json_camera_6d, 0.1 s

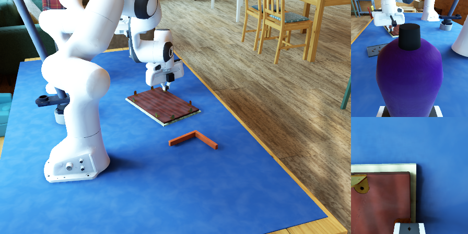R -46 -146 1753, 4 88 47, 81 -30 50, 0. L -270 -500 2181, 15 71 -69, -99 6 -15, 32. Camera 758, -2 -87 -49
{"right": {"position": [-0.046, -0.146, 1.753], "rotation": [-0.580, -0.363, 0.729, 0.814, -0.304, 0.495], "gripper": 0.000}, "left": {"position": [-0.270, -0.500, 2.181], "rotation": [0.065, -0.704, -0.707, -0.987, 0.061, -0.151], "gripper": 0.032}}

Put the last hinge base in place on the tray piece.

{"right": {"position": [-0.046, -0.145, 1.753], "rotation": [-0.580, -0.361, 0.730, 0.813, -0.302, 0.497], "gripper": 0.000}, "left": {"position": [-0.270, -0.500, 2.181], "rotation": [0.065, -0.704, -0.707, -0.986, 0.062, -0.152], "gripper": 0.000}}
